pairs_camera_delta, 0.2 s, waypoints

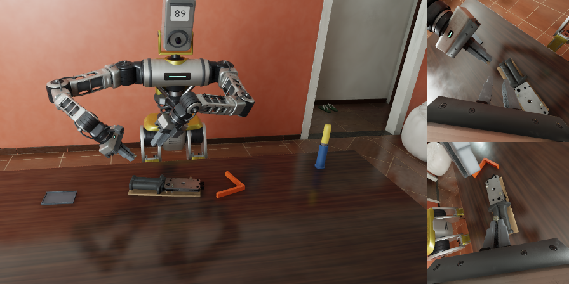R -309 55 1342, 58 60 56, -4 70 -71, 4. L -207 3 1319, -62 66 43, 60 4 80, 21. Base. Camera 823, 5 -90 -44

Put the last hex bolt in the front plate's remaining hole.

R: position x=+55 y=-22 z=+0 rotation rx=-4.6 ry=-2.9 rz=-12.0 grip=-4 | L: position x=+0 y=+0 z=+0 | base forward=+0 left=+0 turn_left=+0.0
